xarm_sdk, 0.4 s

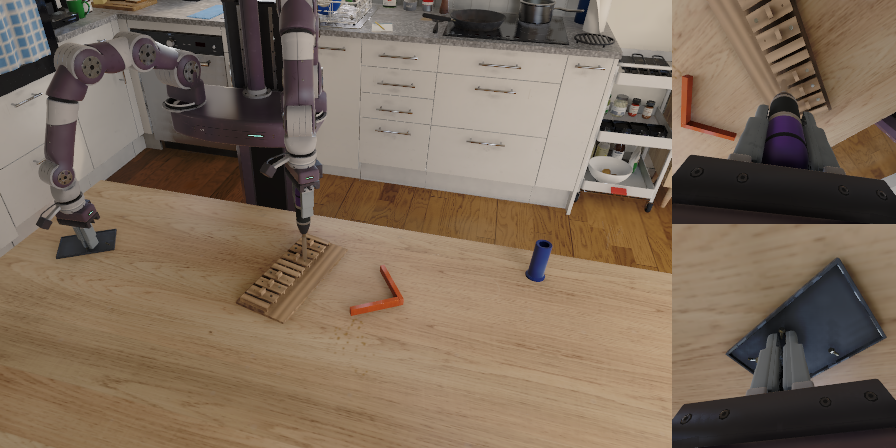R 464 -315 17, -7 5 -100, -4 -100 -5, 7. L 412 285 188, 0 0 -100, -78 -62 0, 35. Base. Camera 1396 602 876, -79 -19 -58, -23 97 0
right.set_servo_cartesian([464.5, -315.3, 16.7, -177.4, 4.0, -2.0])
right.set_gripper_position(66)
left.set_servo_cartesian([412.4, 285.5, 188.2, 180.0, -0.3, -51.4])
left.set_gripper_position(321)
base.move(0.0, 0.0, 0.0)

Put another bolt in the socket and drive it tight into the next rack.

right.set_servo_cartesian([464.1, -314.7, 16.8, -177.4, 4.0, -2.0])
right.set_gripper_position(78)
left.set_servo_cartesian([413.3, 285.2, 184.9, 180.0, -0.3, -51.4])
left.set_gripper_position(232)
base.move(0.0, -0.1, 0.0)
